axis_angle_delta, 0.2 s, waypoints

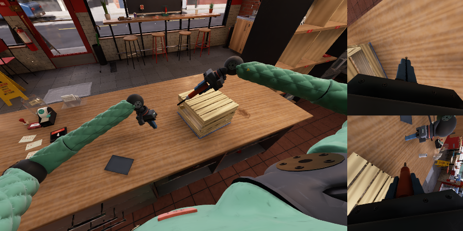R 641 -383 1104, 29 64 -71, 30 64 70, 30. L 638 -101 907, -18 -35 -92, 45 80 -39, 2. Base. Head -21 46. Camera 137 -35 1523, 64 -25 -72, -36 -93 0

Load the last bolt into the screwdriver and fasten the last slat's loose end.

right position: 0.1 0.1 0.0; rotation: 0.98 0.19 -0.01 0.3; gripper: 2.0
left position: 1.7 -2.8 1.2; rotation: 0.06 0.42 0.91 22.8; gripper: 0.0
base: 0.0 0.0 0.0
